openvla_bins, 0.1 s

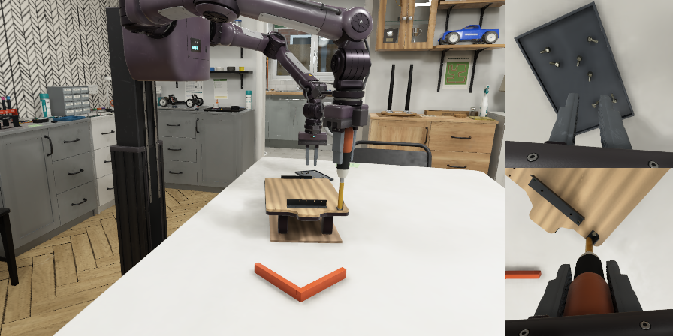R 210 -25 839, -2 97 25, 72 -16 67, 35. L 237 -23 1461, -1 97 24, -99 -4 13, 20. Base. Camera 395, 1 -97 -25

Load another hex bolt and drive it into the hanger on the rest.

128 127 128 129 136 130 1 128 128 128 128 128 128 46 128 128 128
